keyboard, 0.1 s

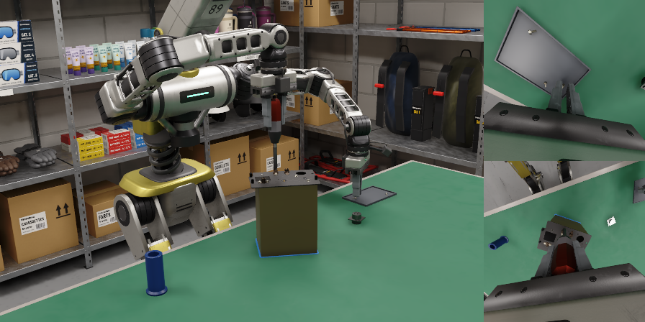R 70 337 1413, 0 100 -1, 81 1 59, 33. L 331 630 1668, 0 100 0, -44 0 -90, 10. Base. Camera 1420, -1 30 95, 100 4 0

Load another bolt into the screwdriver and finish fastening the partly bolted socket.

R> x10
